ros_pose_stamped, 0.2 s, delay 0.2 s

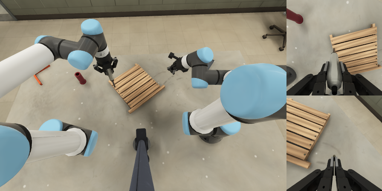R 460 -216 121, 39 40 -83, 83 -54 13, 2. L 388 169 214, 1 -1 -100, 38 -93 1, 27. Camera -97 -3 844, 45 -2 -89, -5 -100 0
right_pose: {position: {x: 0.4603, y: -0.2160, z: 0.1209}, orientation: {x: -0.833, y: -0.470, z: -0.281, w: 0.082}}
right_gripper: {position: 0.0018}
left_pose: {position: {x: 0.3875, y: 0.1691, z: 0.2135}, orientation: {x: 0.981, y: 0.193, z: 0.004, w: 0.006}}
left_gripper: {position: 0.0266}

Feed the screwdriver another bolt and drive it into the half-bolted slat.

right_pose: {position: {x: 0.4277, y: -0.1272, z: 0.1104}, orientation: {x: -0.799, y: -0.484, z: -0.325, w: 0.149}}
right_gripper: {position: 0.0000}
left_pose: {position: {x: 0.3925, y: 0.1686, z: 0.2124}, orientation: {x: 0.981, y: 0.192, z: 0.000, w: 0.004}}
left_gripper: {position: 0.0168}
